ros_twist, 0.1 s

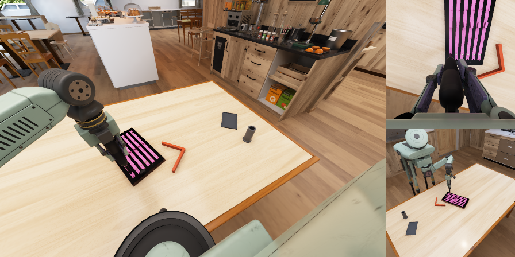R 576 90 174, 1 1 -100, 36 -93 0, 31. Base. Head -26 45. Camera 228 -36 551, 63 -31 -71, -44 -90 0

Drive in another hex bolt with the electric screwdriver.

twist: {linear: {x: 0.009, y: -0.003, z: -0.009}, angular: {x: 0.00, y: 0.00, z: 0.00}}
gripper: {position: 0.001}
cmd_vel: {linear: {x: 0.000, y: 0.000}, angular: {z: 0.00}}
head: {pan: 0.00, tilt: 0.00}
